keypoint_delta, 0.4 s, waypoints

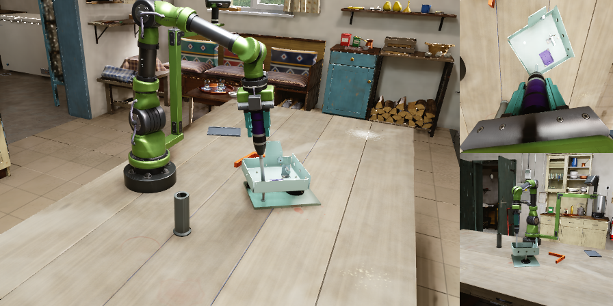R 94 364 965, 15 99 3, 98 -14 -15, 38. Camera 1361, 2 41 91, 100 -4 0

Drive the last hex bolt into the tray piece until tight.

R501503500510498498490501501
